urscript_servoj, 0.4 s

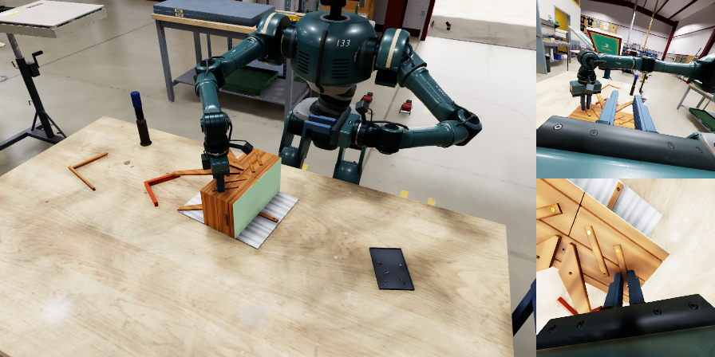R joints 82 17 -84 55 -98 88 -92, 598 -132 167, 0 0 -100, 77 64 0, 10. L joints 54 52 -53 101 -29 51 -77, 458 82 365, 0 -100 -1, -100 0 0, 26. Torso joints 414. Base. Camera 1320 350 860, -72 -33 -61, -42 91 1
servoj([1.4277, 0.2955, -1.4726, 0.9555, -1.7106, 1.5387, -1.6094]) # right
rq_move(231) # right
servoj([0.9338, 0.9142, -0.9188, 1.7630, -0.4981, 0.8946, -1.3354]) # left
rq_move(195) # left
set_torso([0.414])
set_base([0.000, 0.000, 0.0000])

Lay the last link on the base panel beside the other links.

servoj([1.4280, 0.2969, -1.4729, 0.9587, -1.7103, 1.5387, -1.6076]) # right
rq_move(196) # right
